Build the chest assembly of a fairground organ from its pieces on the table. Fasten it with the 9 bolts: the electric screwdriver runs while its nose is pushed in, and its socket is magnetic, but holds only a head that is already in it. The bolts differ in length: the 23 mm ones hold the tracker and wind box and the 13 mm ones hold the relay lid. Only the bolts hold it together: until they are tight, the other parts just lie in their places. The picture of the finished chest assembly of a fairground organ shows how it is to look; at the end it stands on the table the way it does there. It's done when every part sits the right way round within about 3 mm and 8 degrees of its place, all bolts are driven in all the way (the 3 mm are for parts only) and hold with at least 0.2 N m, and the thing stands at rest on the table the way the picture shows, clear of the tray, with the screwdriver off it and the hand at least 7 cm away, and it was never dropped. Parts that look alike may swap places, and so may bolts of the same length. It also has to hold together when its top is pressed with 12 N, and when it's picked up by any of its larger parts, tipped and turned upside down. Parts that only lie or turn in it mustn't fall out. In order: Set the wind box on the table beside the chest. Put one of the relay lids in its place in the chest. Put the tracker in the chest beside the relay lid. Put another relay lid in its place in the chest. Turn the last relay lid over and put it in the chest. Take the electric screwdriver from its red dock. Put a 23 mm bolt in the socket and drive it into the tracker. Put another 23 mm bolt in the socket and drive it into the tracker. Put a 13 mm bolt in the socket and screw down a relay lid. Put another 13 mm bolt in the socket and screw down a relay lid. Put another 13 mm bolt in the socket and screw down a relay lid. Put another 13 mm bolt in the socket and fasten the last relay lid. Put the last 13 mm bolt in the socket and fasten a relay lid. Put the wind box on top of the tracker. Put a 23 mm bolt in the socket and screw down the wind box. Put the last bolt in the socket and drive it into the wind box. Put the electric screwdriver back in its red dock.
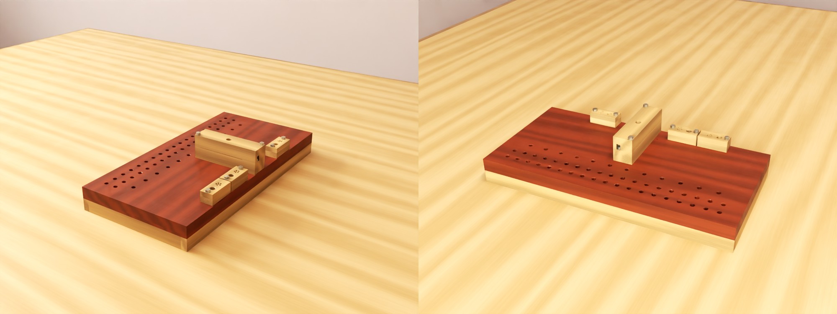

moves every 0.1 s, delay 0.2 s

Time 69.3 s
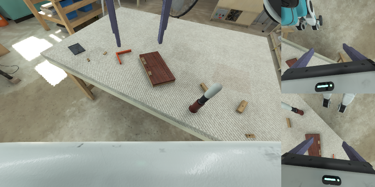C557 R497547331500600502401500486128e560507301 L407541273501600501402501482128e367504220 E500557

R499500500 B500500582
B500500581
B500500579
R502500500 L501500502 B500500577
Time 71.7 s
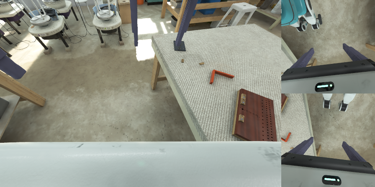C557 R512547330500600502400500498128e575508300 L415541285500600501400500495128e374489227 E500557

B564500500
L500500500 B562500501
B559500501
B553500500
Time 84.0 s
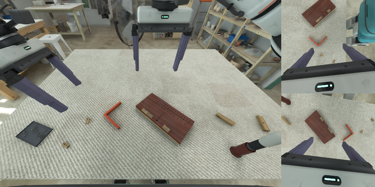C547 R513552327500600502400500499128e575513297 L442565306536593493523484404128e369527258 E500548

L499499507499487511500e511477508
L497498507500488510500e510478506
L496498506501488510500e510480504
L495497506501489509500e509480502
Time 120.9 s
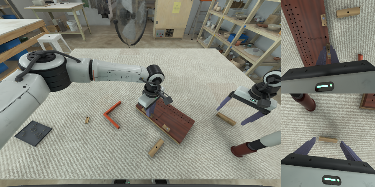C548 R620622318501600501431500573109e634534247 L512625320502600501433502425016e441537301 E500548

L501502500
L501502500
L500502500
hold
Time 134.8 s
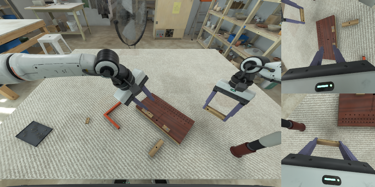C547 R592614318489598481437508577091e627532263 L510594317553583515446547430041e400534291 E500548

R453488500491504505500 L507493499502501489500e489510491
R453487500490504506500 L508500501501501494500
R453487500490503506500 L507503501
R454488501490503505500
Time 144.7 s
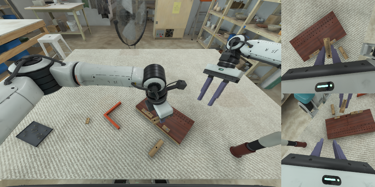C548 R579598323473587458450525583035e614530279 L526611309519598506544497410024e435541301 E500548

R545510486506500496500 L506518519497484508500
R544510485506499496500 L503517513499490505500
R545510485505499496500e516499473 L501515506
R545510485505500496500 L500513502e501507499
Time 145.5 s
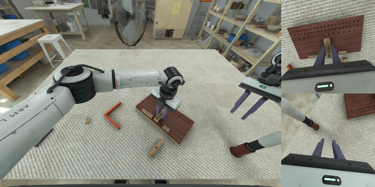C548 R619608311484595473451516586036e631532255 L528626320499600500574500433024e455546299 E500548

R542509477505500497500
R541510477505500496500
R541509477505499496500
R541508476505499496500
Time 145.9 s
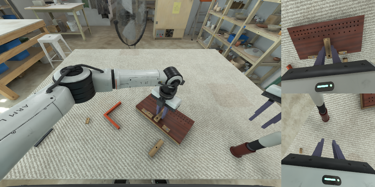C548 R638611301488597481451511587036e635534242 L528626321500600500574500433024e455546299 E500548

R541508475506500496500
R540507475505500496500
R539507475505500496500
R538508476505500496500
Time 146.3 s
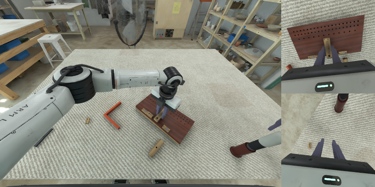C548 R656615291494599489451506587036e637536229 L528626321500600500574500433024e455546299 E500548

R536510477505500496500
R530511480504500497500
R523513484503500497500
R516513489502500498500
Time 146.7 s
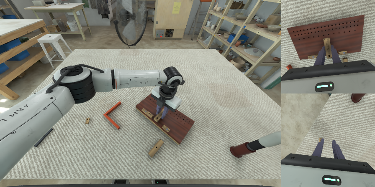C547 R673618280499600497451502587036e637537220 L528626321500600500574500433024e455546299 E500548

R508510495
R503506500
R501503500
R500501500
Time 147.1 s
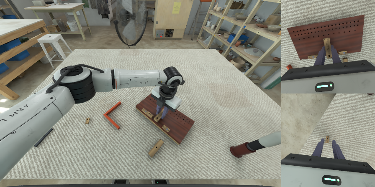C547 R680624275501600500451500587036e637537218 L528626321500600500574500433024e455546299 E500548

hold
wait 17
L500501500
L500503499
L500504499
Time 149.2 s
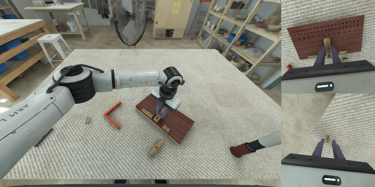C548 R680624275501600500451500587036e637537218 L528626321500600500574500433024e455546299 E500548

L501505500
L501505500
L500504499
L500503499
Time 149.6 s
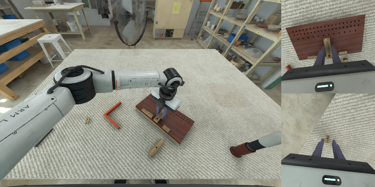C548 R680624275501600500451500587036e637537218 L529627321500600500574500433024e455547299 E500548

L500503499
hold
hold
hold
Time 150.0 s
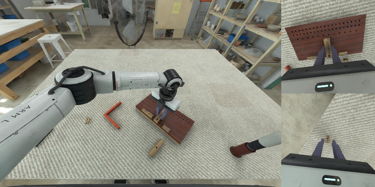C547 R680624275501600500451500587036e637537219 L529628321499600500574501433024e456547299 E500548

L500502500500500500514
L500502500500500500510
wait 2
L500500500
hold
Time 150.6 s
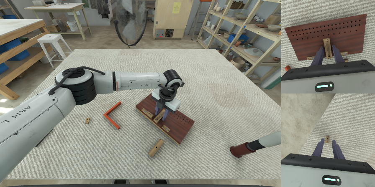C548 R680624275501600500451500587036e637537218 L529629320499600500574501433038e456547299 E500548

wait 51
R500502500500500500503
R501505500
R502510500500500500494
R502515499
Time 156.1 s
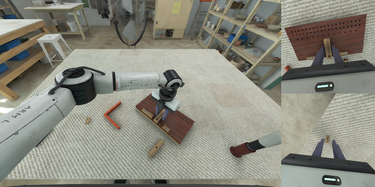C548 R680625275501600500451500587036e637537219 L529629320499600500574501433034e456547299 E500548

R502516499501500499492
R502515499
R501512499
R501508500
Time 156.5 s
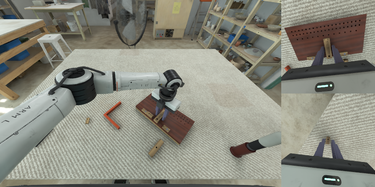C548 R681630275502600501451500587028e637537221 L529629320499600500574501433034e456547299 E500548

R500505500
hold
hold
R500500500500500500481
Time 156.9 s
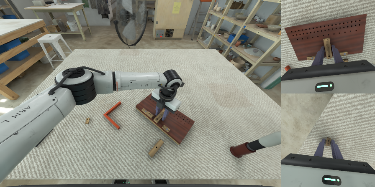C548 R681634275502600501451500587028e637537222 L529629320499600500574501433034e456547299 E500548

hold
hold
hold
hold
hold
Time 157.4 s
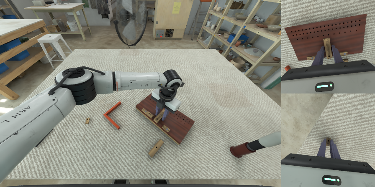C548 R681635275502600501451500587016e637537222 L529629320499600500574501433034e456547299 E500548

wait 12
R500498500 L500499500
R500496501 L500496500
R500492500 L500491500
R500487499 L500486500
R499483500 L498482500499498500500
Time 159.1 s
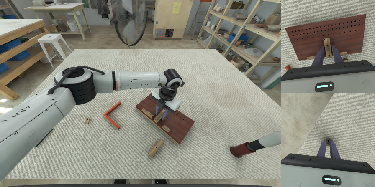C548 R681633275502600501451500587016e637537222 L529627320499600500574501433034e455547299 E500548

R496481502e499503492 L494479500499496500500
R489481507500502500500 L486482500500490500500
R481484512500504500500 L476486500500483500500
R472488518499506500500 L465490500500477500500
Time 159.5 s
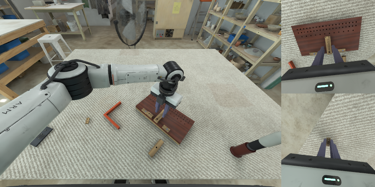C548 R680626276502600501452500588016e637537219 L527619321500600500577500436034e454543300 E500548

R464492522499508501500 L457494500500472500500
R460493525500508501500 L453498499499470500510
R459492524500508501500 L452500498499469500500
R459491523500508500500 L452502497499468501520
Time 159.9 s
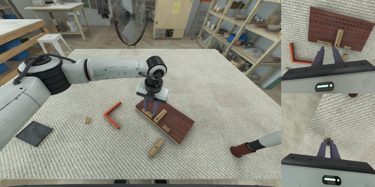C548 R667621284502600500461501592016e637537217 L510615321500600500595500469034e438540301 E500548

R460491523500509500500 L453502498499468501500
R460491523500509501500 L454503499499469501522
R459491524501508501500 L455503499500469501500
R458491522500508501500 L454504498500469501500
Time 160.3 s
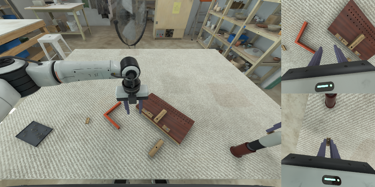C547 R649617294503600500473501596016e637536221 L488616320500600499599500517056e418540298 E500548

R458491521500509501500 L453504498499469500500
R458492521500509500500 L452504498499468500500
R457494520500509500500e498493524 L452504497500468501500
R456496519500509501500 L453504498500469501500
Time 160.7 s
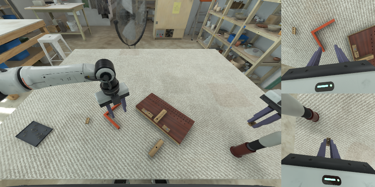C548 R630613304502600500486501599016e637536229 L467617320501600499579500561056e400541290 E500548

R457499519500509501500e495493528 L454503499499469500500
R458501518500509500500 L455503499499469500500
R457501518501509500500e492494530 L454503500500469501500
R455501516501509500500 L454504500500470501500e477502473
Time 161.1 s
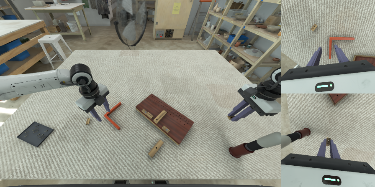C548 R611614313502600499500501600016e635536241 L446621318501600499542500591056e384543278 E500548

R454501515500509501500e488494531 L456506500500471500500
R455501514500510501500 L463508499500475500500e484503477
R455499514501510500500e484491533 L472509500500481501500
R454501511500509500500 L482512499499488501500e495506491
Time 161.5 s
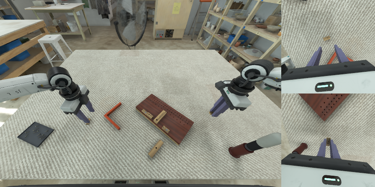C548 R591615320502600499514501599016e631536254 L425624318501600500498500600056e374543266 E500548

R453499512501509501500e479492533 L491509501
R453502509500510501500 L497508499500499500500
R453498510500510500500
R454500507500510500500
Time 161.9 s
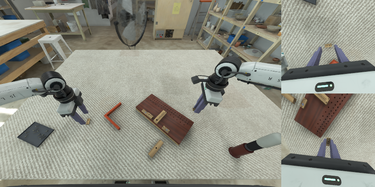C548 R571615324502600499528500596016e623533269 L419629317501600499483501598056e372544261 E500548

R455499506501510501500e474497525
R454500504501509501500 Le499503501
R453499505500509500500e468499525
R452499504500510500500 Le501498500
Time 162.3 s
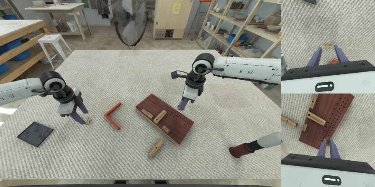C547 R551613328502600499542500591016e611529282 L419627317501600500483501598056e371542261 E500548

R451501502500510501500
R452503501500510501500
R452502501500510500500
R454502501501509500500
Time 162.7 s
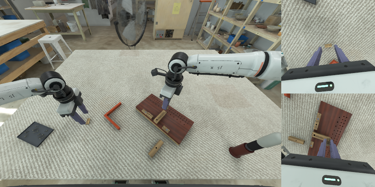C547 R530614329502600498556501583016e596530293 L419628317501600499483501598056e371543261 E500548

R457505501501509501500 L500500500
R464509501501507501500
R474512500500505500500
R485514500500503500500
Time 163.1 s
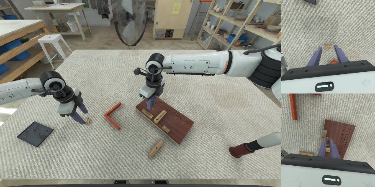C547 R510616329502600498567500574016e579532300 L419628317501600500483501598056e371543261 E500548

R494515500
R499513500501500501500
R500509500
R501505499
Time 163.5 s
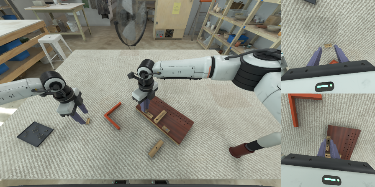C548 R504622329502600498570500572016e571535301 L419628317501600500483501598056e371543261 E500548

hold
R500500500
hold
hold
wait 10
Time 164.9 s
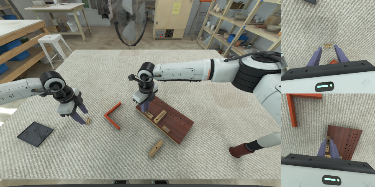C548 R504624329501600498569500572016e572537301 L419628317501600500483501598056e371543261 E500548

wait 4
R500501500
R500502501
R500504501
R500504500
R500504499
R500504499
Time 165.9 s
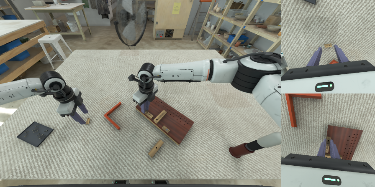C548 R504625329501600498569500572016e572537301 L419628317501600500483501598056e371543261 E500548

R500504500
hold
hold
hold
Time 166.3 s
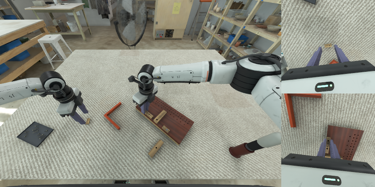C547 R504626329501600499569500572016e571538301 L419628317501600500483501598056e371543261 E500548

hold
hold
R500501500500500500515
R500501500500500500511
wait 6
